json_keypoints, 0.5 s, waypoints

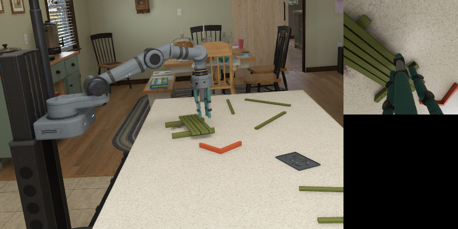R 685 238 78, 4 -5 -100, 97 23 2, 38. Base. Camera 715 -1694 631, -10 96 -27, 99 8 -8
{"arm": {"points": [681.1, 243.7, 198.0, 657.2, 231.0, 77.5, 713.7, 244.6, 78.9]}, "base": [0.0, 0.0, 0.000]}

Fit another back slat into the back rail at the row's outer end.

{"arm": {"points": [696.4, 213.9, 212.3, 688.9, 211.5, 89.3, 743.9, 203.2, 99.1]}, "base": [0.0, 0.6, 0.000]}
